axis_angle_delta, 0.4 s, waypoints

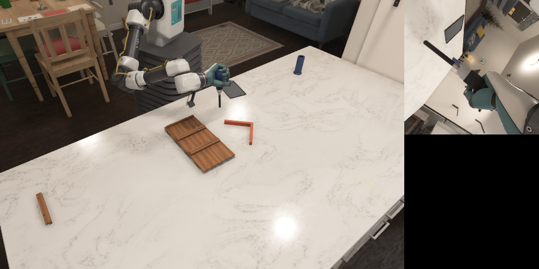R 545 -222 224, 86 50 -9, -50 86 -6, 0, tips 35 65 103, 20 37 72, 5 36 71, -9 31 68, -24 37 53. Base. Camera 994 -1138 832, -41 62 -67, 84 55 -1

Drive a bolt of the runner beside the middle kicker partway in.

position: 0.0 0.0 0.0; rotation: -0.49 0.87 -0.06 0.3; thumb: -0.1 0.9 -0.7; index: -0.1 0.8 -2.1; middle: -0.2 0.8 -2.1; ring: -0.2 1.0 -2.2; little: 1.0 0.5 1.4
base: -2.6 -7.3 -0.1
